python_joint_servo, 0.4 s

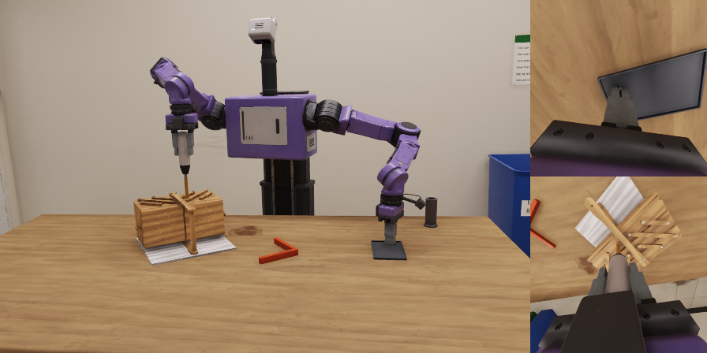R joints 136 22 51 87 -19 -93 58, 526 -111 1073, 1 0 -100, 26 -96 0, 35. L joints 136 109 29 103 -79 -92 -71, 356 528 775, 0 -2 -100, 98 -21 0, 2. Torso joints 728. Base. Camera 1859 765 1324, -89 -39 -21, -40 92 -4
right.servo_j([2.367, 0.380, 0.886, 1.521, -0.330, -1.626, 1.017])
right.gripper.move(0.035)
left.servo_j([2.376, 1.909, 0.500, 1.802, -1.381, -1.613, -1.241])
left.gripper.move(0.002)
torso.move(0.728)
base.move(0.000, 0.000, 0.000)

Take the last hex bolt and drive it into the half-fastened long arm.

right.servo_j([2.362, 0.381, 0.883, 1.522, -0.333, -1.623, 1.014])
right.gripper.move(0.001)
left.servo_j([2.353, 1.883, 0.576, 1.836, -1.271, -1.676, -1.064])
left.gripper.move(0.000)
